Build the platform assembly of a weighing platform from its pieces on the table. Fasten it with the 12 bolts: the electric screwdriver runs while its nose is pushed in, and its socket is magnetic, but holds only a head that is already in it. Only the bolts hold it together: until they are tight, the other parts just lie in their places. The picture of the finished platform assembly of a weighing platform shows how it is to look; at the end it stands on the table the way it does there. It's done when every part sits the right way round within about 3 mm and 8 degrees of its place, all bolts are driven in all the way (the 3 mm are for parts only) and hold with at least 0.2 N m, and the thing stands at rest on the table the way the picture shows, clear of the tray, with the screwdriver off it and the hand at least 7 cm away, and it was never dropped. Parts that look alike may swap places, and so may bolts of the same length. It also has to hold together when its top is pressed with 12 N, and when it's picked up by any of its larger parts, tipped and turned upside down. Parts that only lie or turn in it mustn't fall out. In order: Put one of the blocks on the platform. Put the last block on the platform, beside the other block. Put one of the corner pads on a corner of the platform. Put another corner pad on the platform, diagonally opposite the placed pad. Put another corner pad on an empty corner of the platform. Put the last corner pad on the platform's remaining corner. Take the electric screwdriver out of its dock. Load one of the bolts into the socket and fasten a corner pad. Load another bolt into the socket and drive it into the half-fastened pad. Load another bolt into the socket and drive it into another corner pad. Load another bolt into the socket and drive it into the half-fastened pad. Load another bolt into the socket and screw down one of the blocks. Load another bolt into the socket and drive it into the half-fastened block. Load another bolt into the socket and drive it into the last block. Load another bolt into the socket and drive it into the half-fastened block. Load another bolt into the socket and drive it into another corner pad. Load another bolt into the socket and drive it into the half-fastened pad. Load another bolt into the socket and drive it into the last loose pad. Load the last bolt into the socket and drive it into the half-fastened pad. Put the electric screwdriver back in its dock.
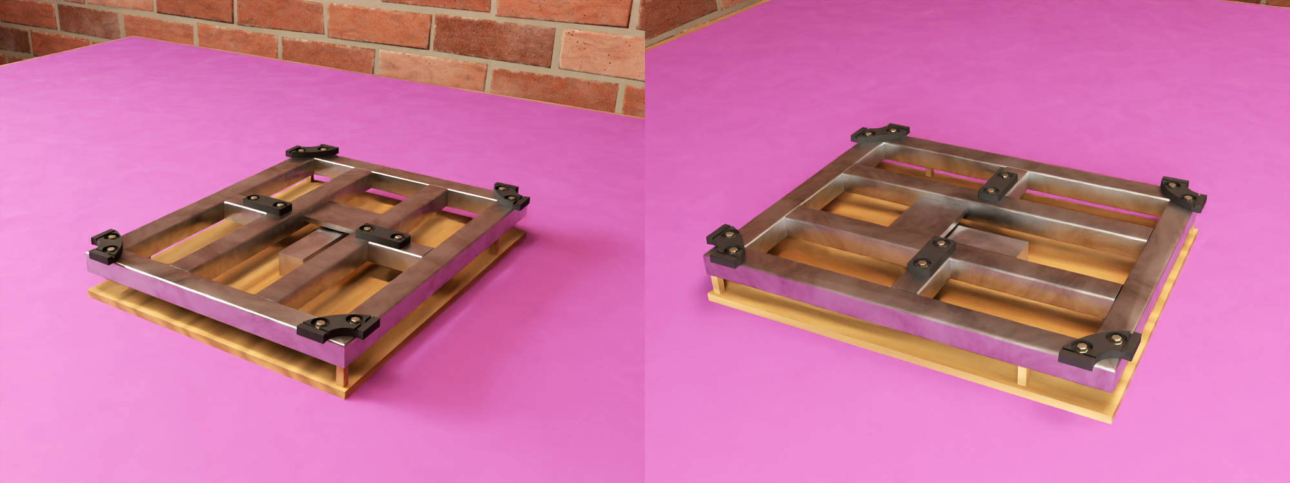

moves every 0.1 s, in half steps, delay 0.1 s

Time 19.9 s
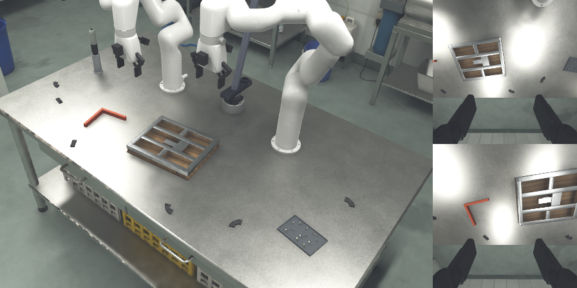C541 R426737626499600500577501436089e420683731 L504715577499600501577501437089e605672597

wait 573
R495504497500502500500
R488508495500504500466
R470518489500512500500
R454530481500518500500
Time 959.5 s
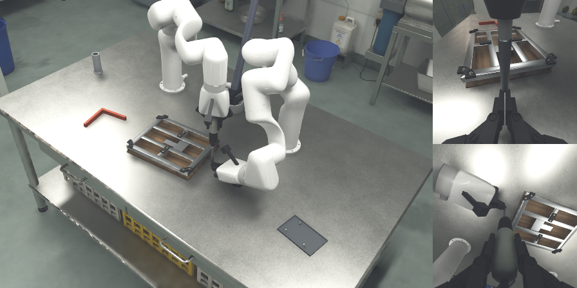C541 R508750560501600500402501519031e468691660 L511798558434540563569500572002e546687580

R500500500500504500500
hold
R501500502498510501500
R501500502498524501500
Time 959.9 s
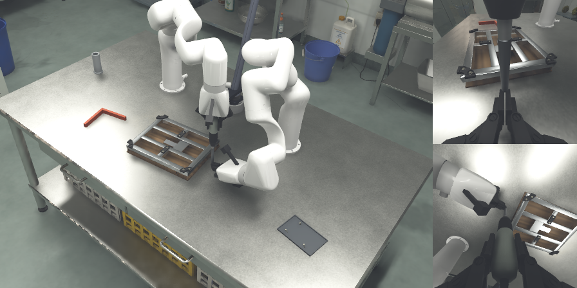C541 R508751560502600500402502518031e468691660 L511799558434540563569500572002e546687580

R500498500500534500500
R500500500500540500500
R500500500500540500500
R500500500500540500500
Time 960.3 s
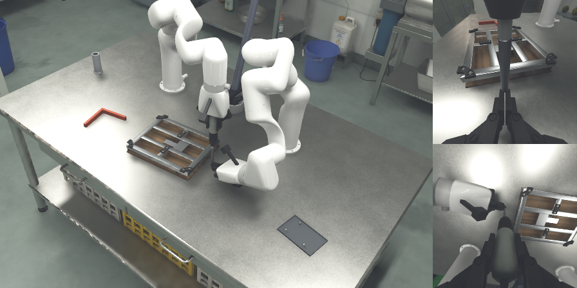C541 R507751561502600499410502543031e469690661 L511799558434540564569500572002e546687580

R500500500500542500500
R500500500500540500500
R502500499501532502500
R502500499500510500500
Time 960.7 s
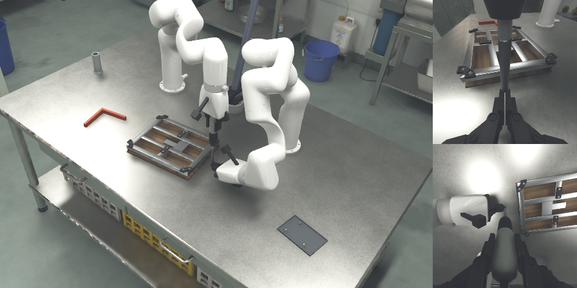C541 R507751561501600499427502568031e470690661 L511799558434540564569500572002e546687580

R500500500500494500500
hold
R500500500500496500500
hold
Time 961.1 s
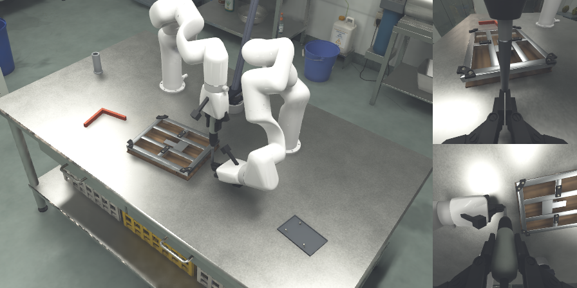C541 R508751561501600499427501568031e470690661 L511799558434540563569500572002e546687580

hold
hold
L500500500500500500514
L500500500500500500508
R500500500
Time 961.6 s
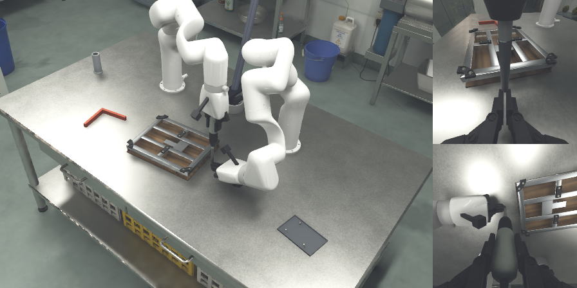C541 R507751561501600499426501567031e470690661 L511799558434540563569500572009e546687580

hold
R500494500 L501500498
R500492500 L508498492
R500486500 L518496483
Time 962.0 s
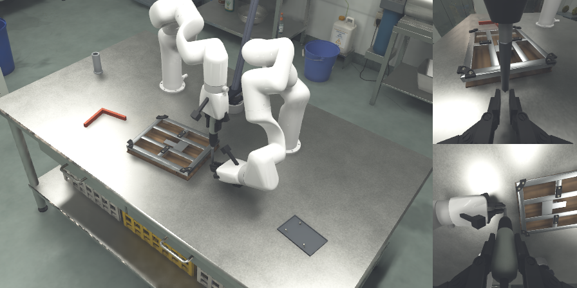C541 R507751561501600499426501567031e470690661 L511799558434540564569500572014e546687580

R500476500 L531494469
R502470499 L540492463
R502476501 L533494467
R501486502 L521496478e496510486
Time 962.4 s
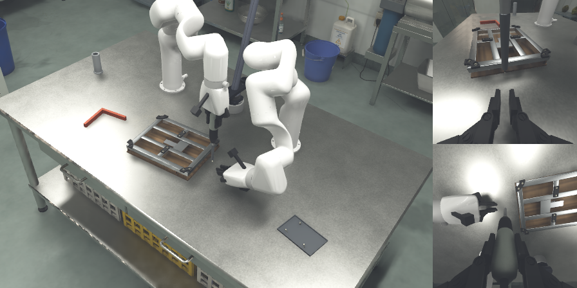C541 R508746561501600499426502567031e470690661 L518797551434540563569500572014e547688576

L508498492
L503500497
L500500500
hold
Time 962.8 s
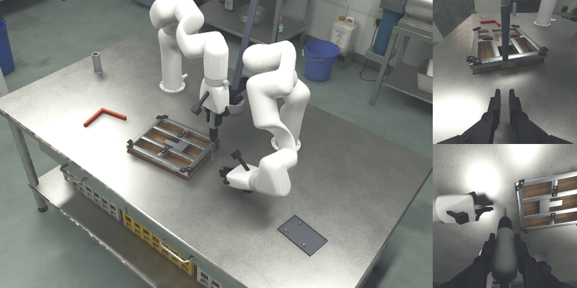C541 R508745561501600499426501567031e471690661 L520797550434540563569500572014e547689574

hold
hold
hold
hold
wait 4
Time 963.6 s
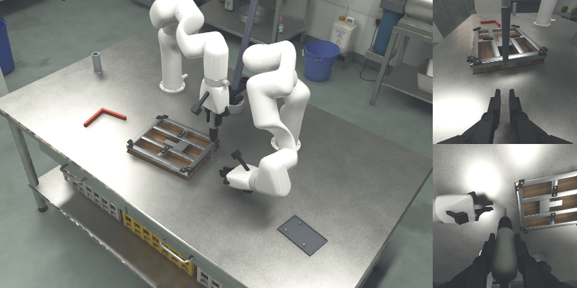C541 R508745561501600499426501567031e471690661 L520797549434540563569500572014e547689574

hold
hold
hold
hold
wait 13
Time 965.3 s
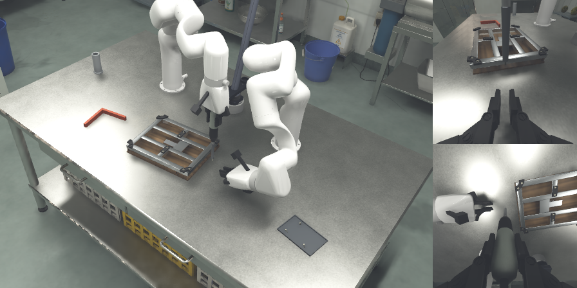C541 R508745561501600499426501567031e471690661 L520797549434540563569500572014e547689574

hold
hold
hold
hold
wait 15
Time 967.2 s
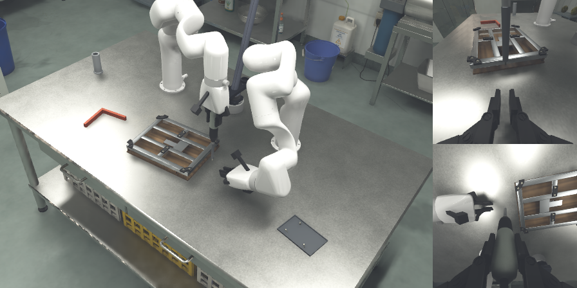C541 R508745561501600499426501567031e471690661 L520797549434540563569500572014e547689574

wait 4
R494496502500502500500 L504500499499498498500
R485496506500504500500 L509498494500494492497
R464494512500510500500 L523494486501486481500
R441494520500514500500 L540490477504476468500
